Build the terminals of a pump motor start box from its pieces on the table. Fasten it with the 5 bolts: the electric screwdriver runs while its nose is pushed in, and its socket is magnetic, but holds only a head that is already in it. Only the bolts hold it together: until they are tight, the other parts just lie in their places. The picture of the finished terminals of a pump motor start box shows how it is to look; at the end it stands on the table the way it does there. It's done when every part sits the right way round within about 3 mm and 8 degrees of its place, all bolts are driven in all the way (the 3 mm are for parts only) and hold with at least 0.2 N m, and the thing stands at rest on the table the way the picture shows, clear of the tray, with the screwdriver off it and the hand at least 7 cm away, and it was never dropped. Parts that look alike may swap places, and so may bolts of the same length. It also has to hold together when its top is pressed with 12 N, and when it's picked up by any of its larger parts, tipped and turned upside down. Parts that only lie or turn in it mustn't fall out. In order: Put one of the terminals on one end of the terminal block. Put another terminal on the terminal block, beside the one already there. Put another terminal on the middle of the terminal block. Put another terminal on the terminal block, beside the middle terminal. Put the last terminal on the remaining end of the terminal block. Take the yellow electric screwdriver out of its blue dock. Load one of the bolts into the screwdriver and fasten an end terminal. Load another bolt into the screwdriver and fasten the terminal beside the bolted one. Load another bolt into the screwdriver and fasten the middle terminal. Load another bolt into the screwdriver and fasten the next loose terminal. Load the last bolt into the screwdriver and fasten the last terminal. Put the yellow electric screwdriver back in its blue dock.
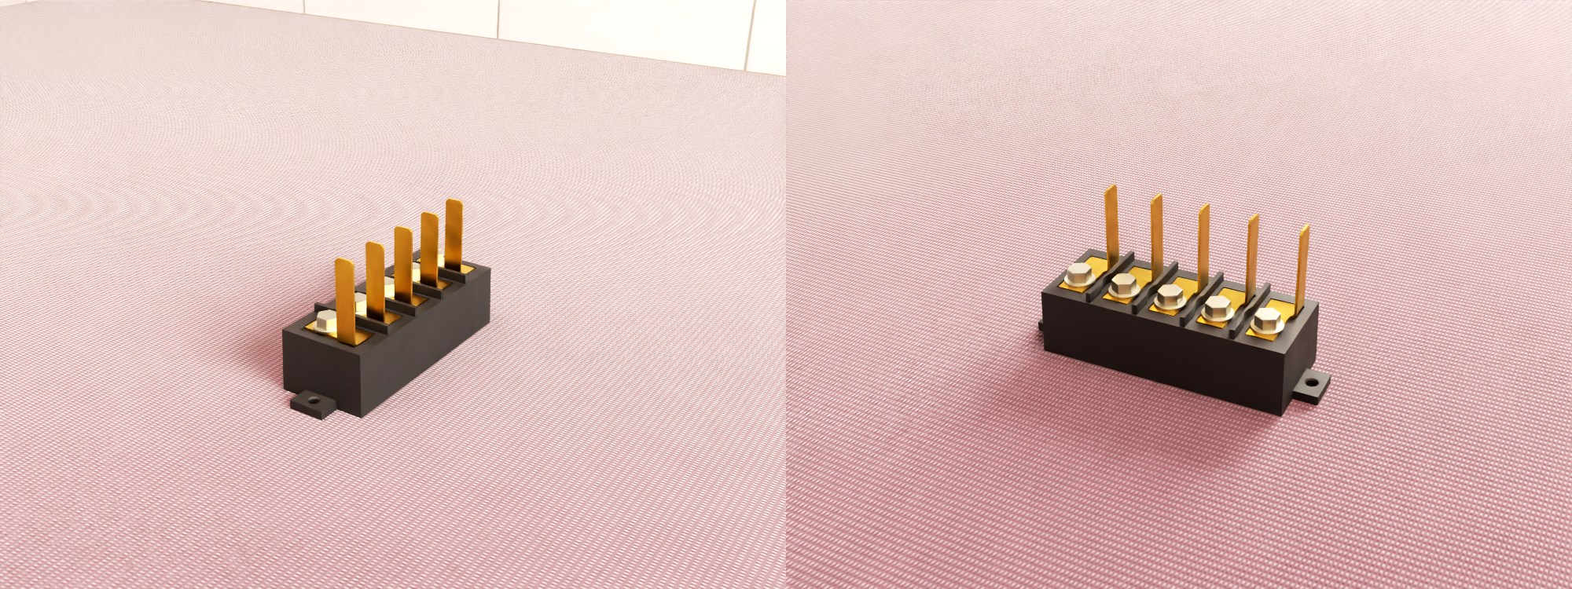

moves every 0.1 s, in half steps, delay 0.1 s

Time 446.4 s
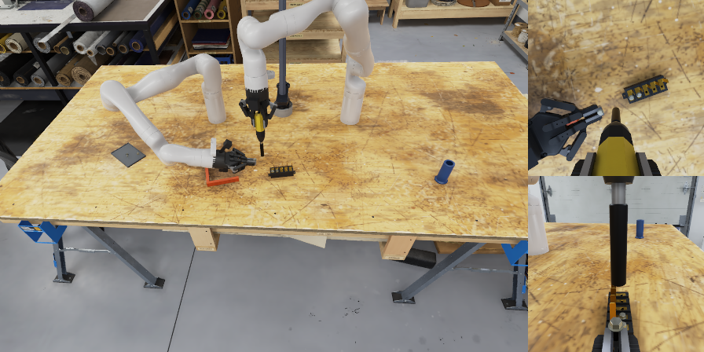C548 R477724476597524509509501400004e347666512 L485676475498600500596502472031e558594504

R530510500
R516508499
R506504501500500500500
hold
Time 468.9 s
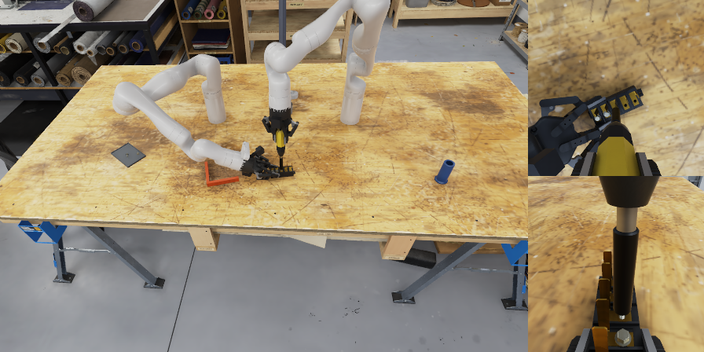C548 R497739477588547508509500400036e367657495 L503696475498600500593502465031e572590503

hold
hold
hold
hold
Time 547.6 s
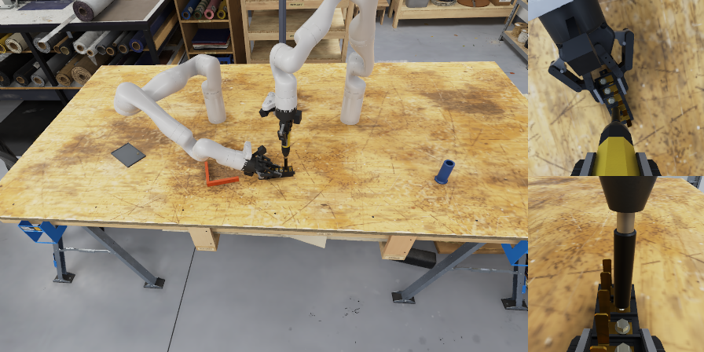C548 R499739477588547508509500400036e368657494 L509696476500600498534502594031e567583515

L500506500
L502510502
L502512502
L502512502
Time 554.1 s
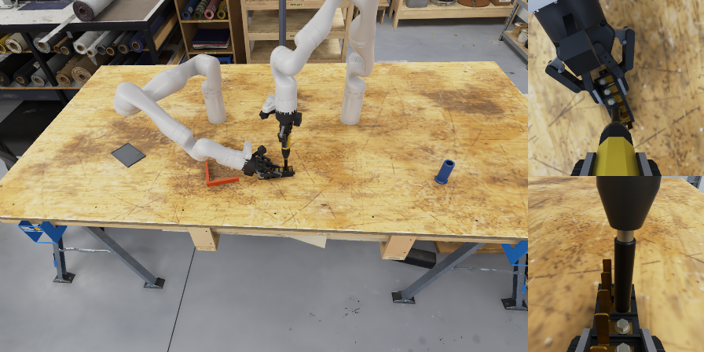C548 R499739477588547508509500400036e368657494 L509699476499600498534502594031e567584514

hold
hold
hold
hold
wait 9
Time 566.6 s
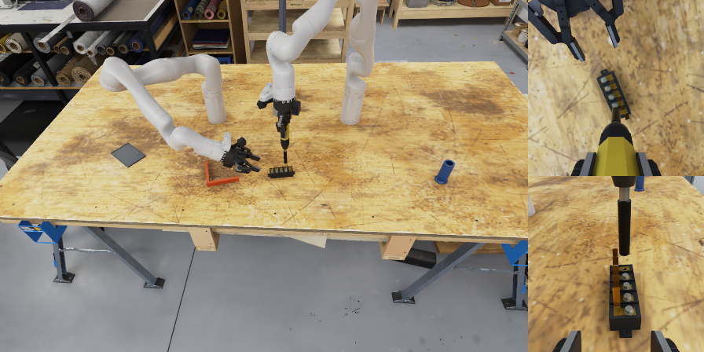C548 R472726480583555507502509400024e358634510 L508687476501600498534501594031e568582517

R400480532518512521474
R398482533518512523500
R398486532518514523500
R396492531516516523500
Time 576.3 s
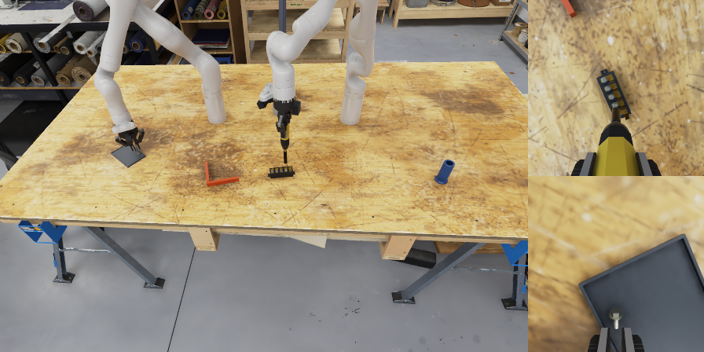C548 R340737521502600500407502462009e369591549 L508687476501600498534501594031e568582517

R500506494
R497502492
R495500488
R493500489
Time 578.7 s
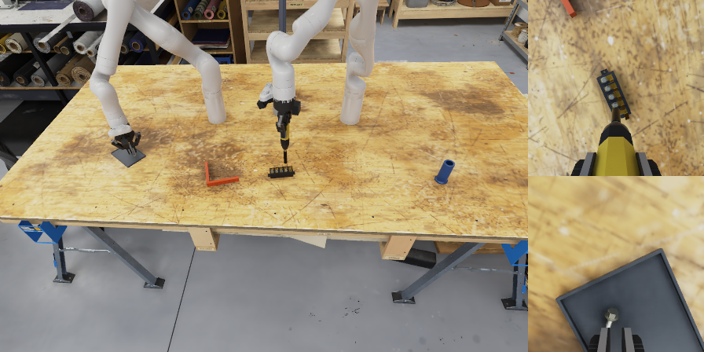C548 R336737517502600500407502462009e367593549 L508687476501600498534501594031e568582517

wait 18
R502500500500508500500
R504500502500518500500
R508500501500528500500
R508500501500532500500
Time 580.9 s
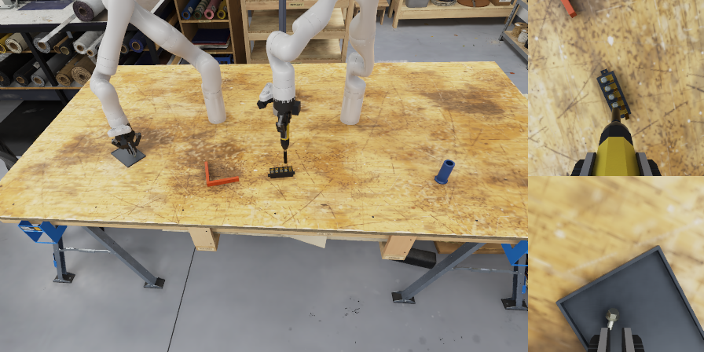C548 R338738517502600499403502476009e368592548 L508687476501600498534501594031e568582517

R508502501500530500500
R504504502500524500500
R504508498500512500500
R502510496500504500500
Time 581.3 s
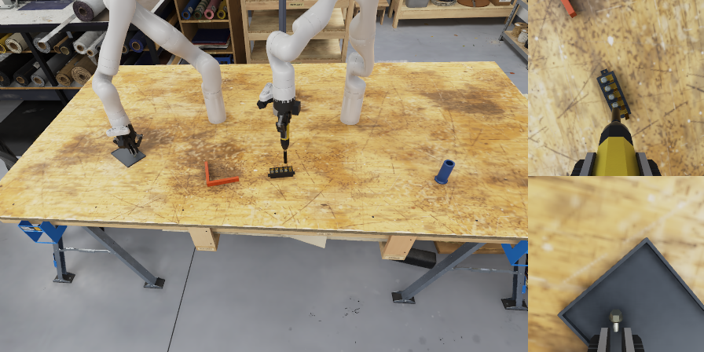C548 R338738517502600499401502490009e369592545 L508687476501600498534501594031e568582517

R502510496
R500508498500500500491
hold
hold
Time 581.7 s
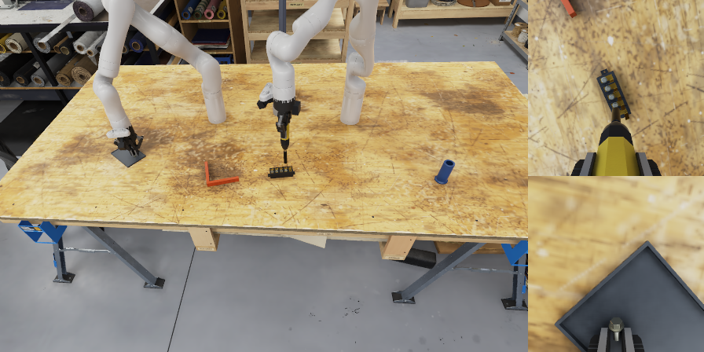C548 R338740517502600499401502490004e368593544 L508687476501600498534501594031e568582517

hold
hold
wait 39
R500498500 L500496500
R500492500 L500492500500496500500
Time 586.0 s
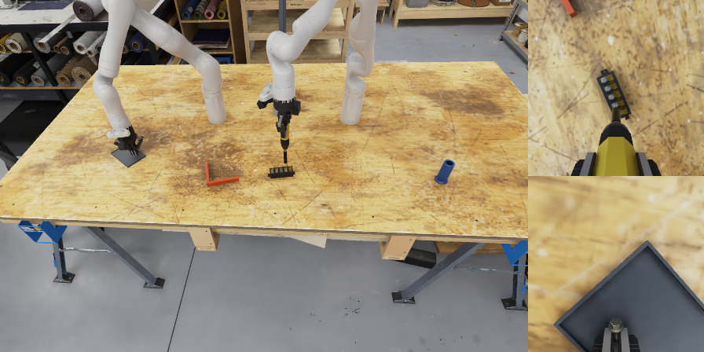C548 R338740517502600499401502490004e368593544 L508687476501600498534501594031e568582517

R500484500 L496486500500490500500
R506472498500498498500 L488480499500476500500
R516462495502496496500 L480476500500458500500
R535458487501488490500 L472476500498444500500e466498523
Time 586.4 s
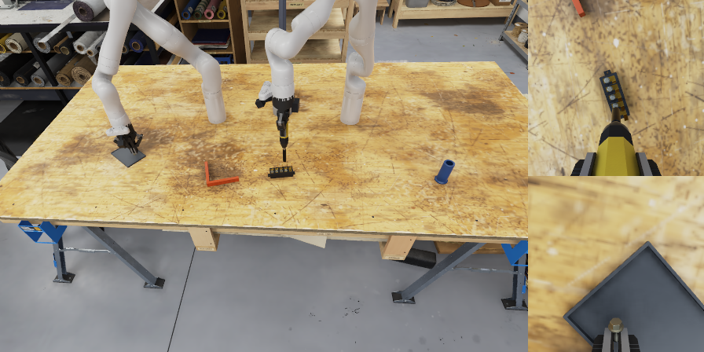C548 R340734516503600499401503489004e371590547 L506683476501600498517501599031e566582518

R557462481501480484500 L468478501498434500500e451498536
R574468476498476478500 L464478501498430500500e443500543
R588472471498472474500 L466480497498430500500e441502543
R598476472498470470500e487504511 L466484499498432500500e439508541
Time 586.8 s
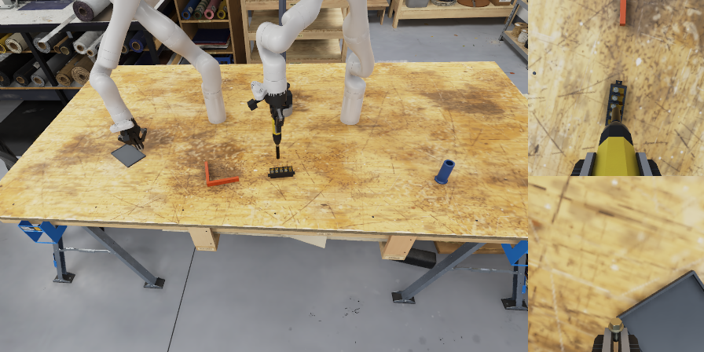C548 R354727512517599500405516473004e373588550 L499679476502600499468502595031e555582526

R602478471496468470500 L466486499498432500500e439512539
R602482471493468468500 L464488499498430500500e439516537
R602482468491470469500 L466490499498430500500e437520535
R600484466491470469500 L468494499500432500500e435524536
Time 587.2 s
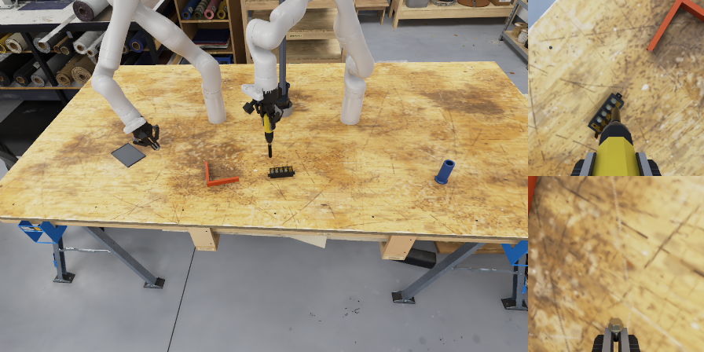C548 R375723506536593502419533451004e370589550 L491677477502600499426502567031e542585533

R602488466489470467500 L470492498498434500500e435528536
R606490467487470467500 L474496498498446500500
R604490469483470467500 L480496502498462500500
R604490469481472467500 L492498499500480500500
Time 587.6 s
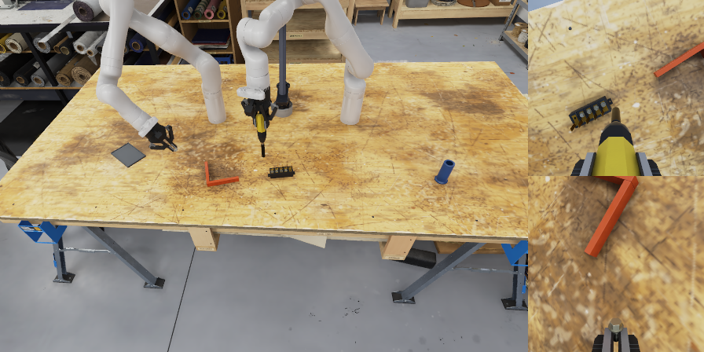C548 R396720499555583504441543432004e364595547 L485676477502600499406502533031e533589538

R602492469481474467500
R604494469479474468500 L500498498500498500500
R604498467479474468500 L500498500
R604500469477476466500
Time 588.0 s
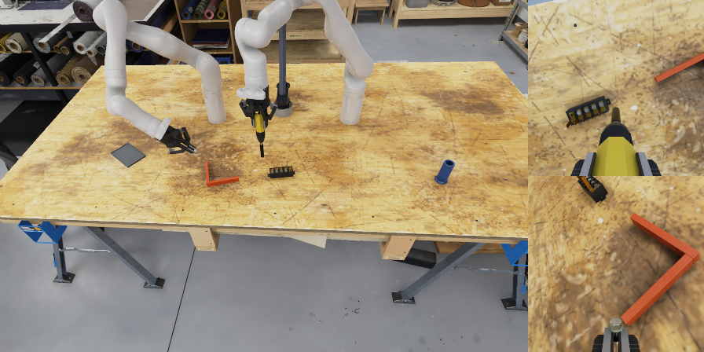C548 R418719492572569506466543417004e356606542 L485676477502600499405502530031e532590538

R606500467475478466500
R606500467475482468500
R607498465473482468500
R603500463473484468500
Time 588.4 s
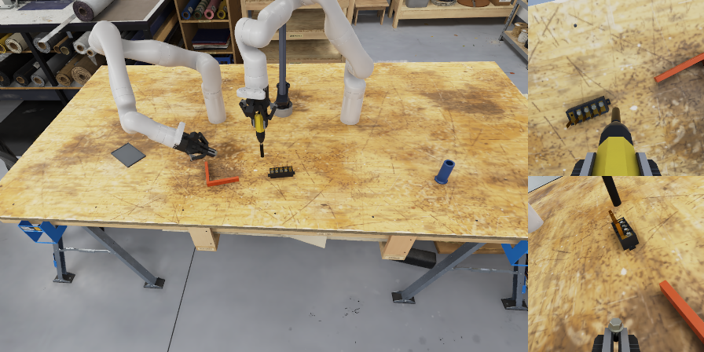C548 R440719485585552507488532406004e347623532 L485676477502600499405502530031e532590538

R602506466471484468500
R600512468471486468500
R602516471471488466500
R596520474474492472500
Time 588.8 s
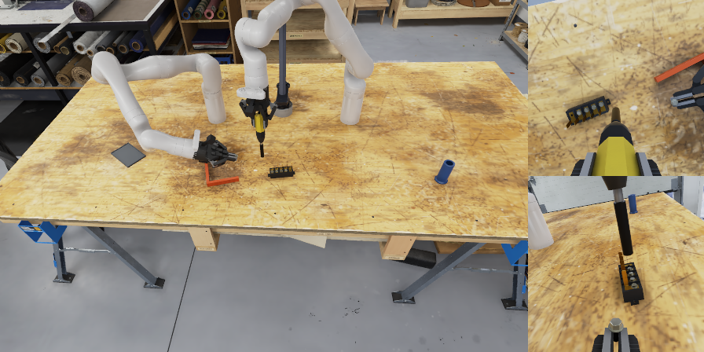C548 R463721478595530509506511401004e344648521 L485676477502600499405502530031e532590538

R591522478478496478500
R579518485487498485500
R564516495493500493500
R544512498
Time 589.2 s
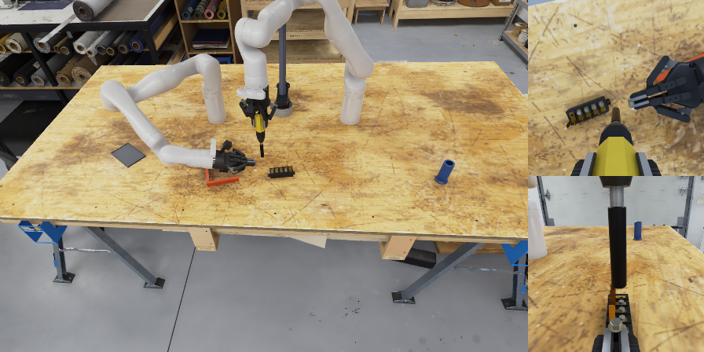C548 R477724475597522509508502400004e347667512 L485676477502600499405502530031e532590538

R528510502
R514506501
R506502501
hold
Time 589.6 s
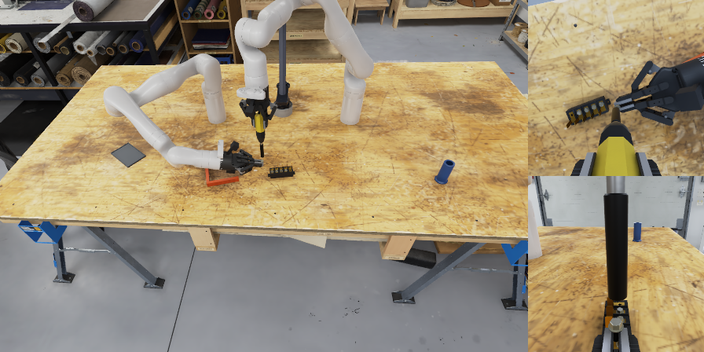C548 R482725476597522508508501400004e348669510 L485676477502600499405502530031e532590538

R500500500
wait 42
L500502500
L498510500
L498518502500498500500
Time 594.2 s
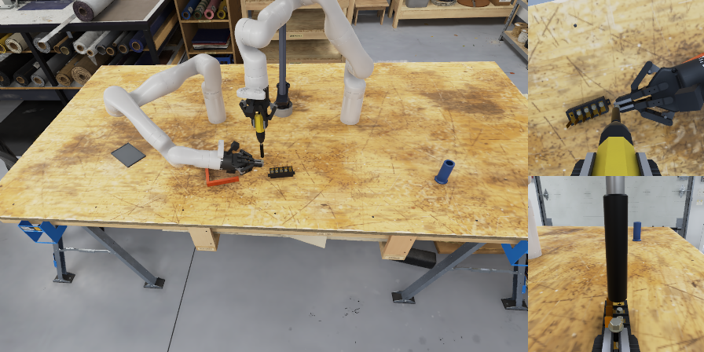C548 R482725476597522508508502400004e348669510 L485678477502600499405502530031e532590538

L498522502
L498516500500498500500
L500510500
L500506500
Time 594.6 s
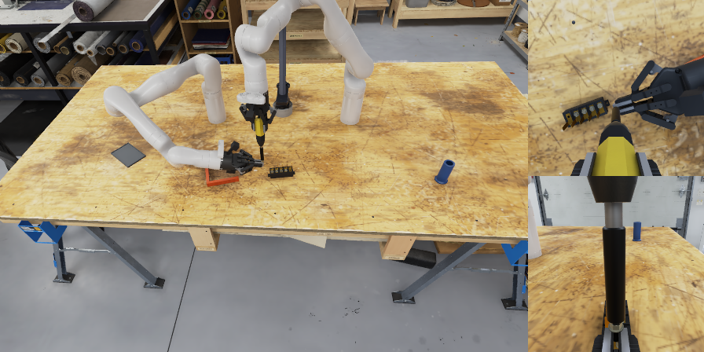C548 R482725476597522508508502400004e348669510 L485681477503600500404503529031e531591538

L500504500500498500500
L500502500500494500500
L500500500500490500500
R500498500 L500500500500498500500
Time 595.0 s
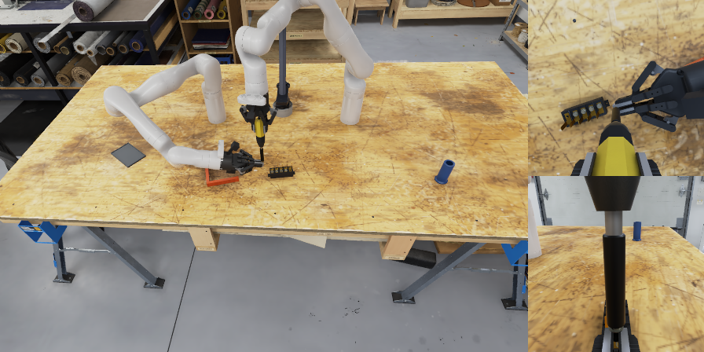C548 R482726476597523508508502400004e349668510 L485682477502600500403502525031e531591538

L500500502500514500500
L500500500500524500500
L500496500500520500500
L500498500500512500500
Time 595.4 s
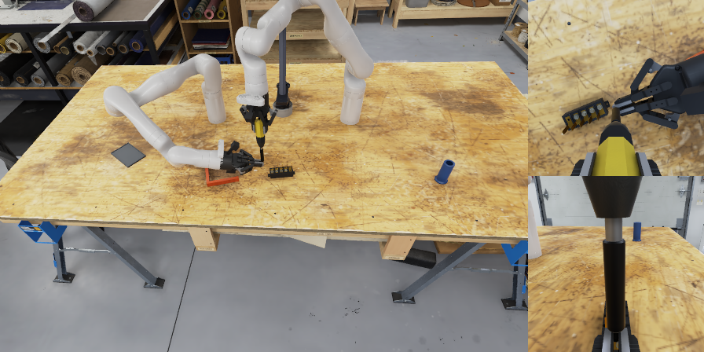C548 R482725476597522508508501400004e348668510 L485682477503600499407503536031e532591538

hold
hold
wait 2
Le532488471
hold
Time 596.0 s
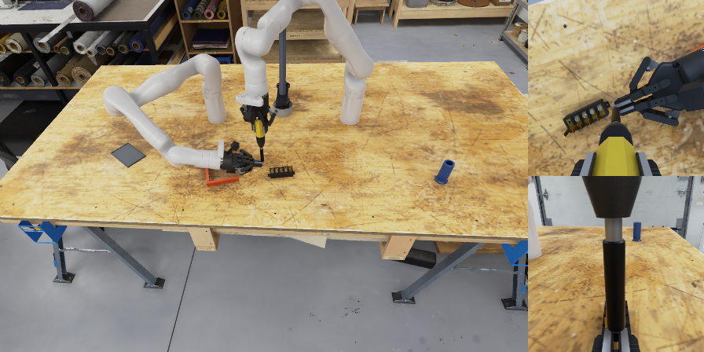C548 R482725476597522508508501400004e348668510 L485683477503600499408503538031e534590536

hold
hold
hold
hold
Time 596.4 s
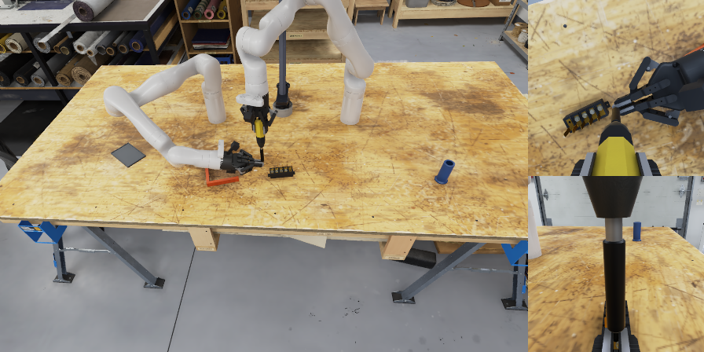C548 R482725476597522508508502400004e348668510 L485682477502600499408502538031e536589534

hold
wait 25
R500502500500498500514
R500502500500498500508
R500502500500500500500
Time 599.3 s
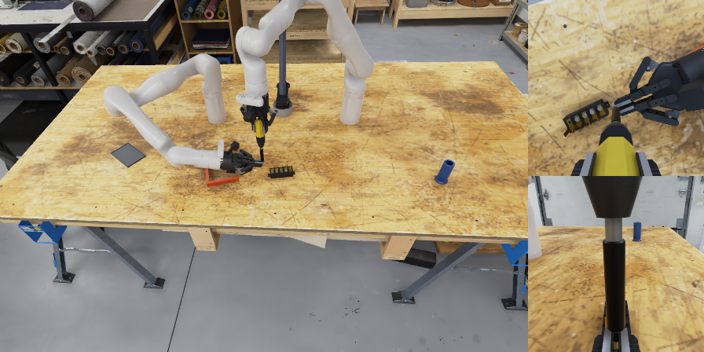C548 R482725476597522509508501400007e349668510 L485682477502600499408502538031e536589534

hold
R500498500 L502496500
L506496500
R500500500500500500540 L516496501
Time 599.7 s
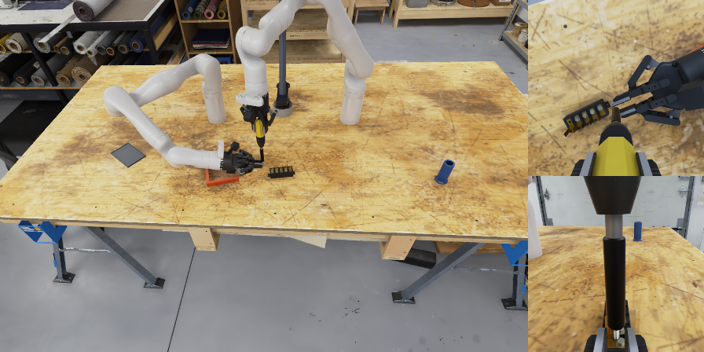C548 R482725476597522508508501400014e349669510 L485682477502600499408503538031e536589534

R500502500500500502500 L530496500
R504506500499500506500 L544498500
R510512501497500514500 L556500499
R516520503498500522500 L562504501
